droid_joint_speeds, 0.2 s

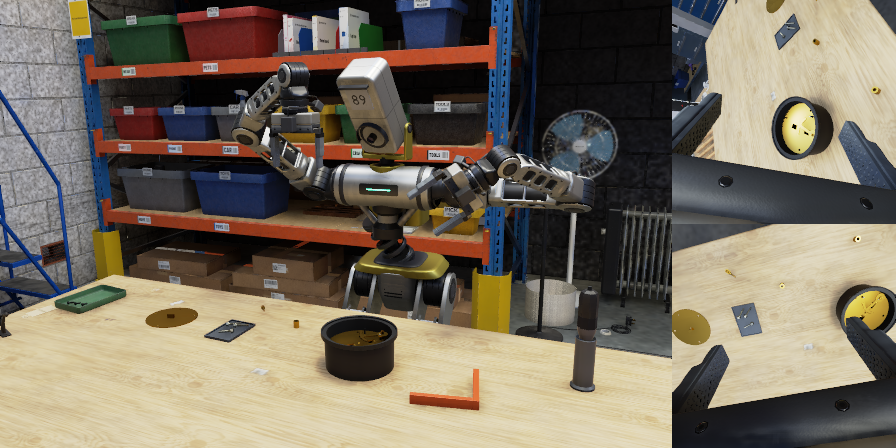R joints 131 24 -87 78 -55 115 -116, 390 -104 428, -1 0 -100, 0 100 0, 110. L joints 0 90 25 124 -47 62 -105, 358 215 316, 31 -77 -56, -48 38 -79, 110. Torso joints 326. Base. Camera 1634 596 602, -88 -42 -23, -43 90 -3

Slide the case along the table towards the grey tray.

[-0.08, 0.09, -0.01, 0.21, -0.03, -0.11, 0.07, 0.00, 0.87, -0.74, -1.08, -0.10, -0.36, 0.07, 0.78, 0.00, 0.052, 0.000, 0.000, 0.00]
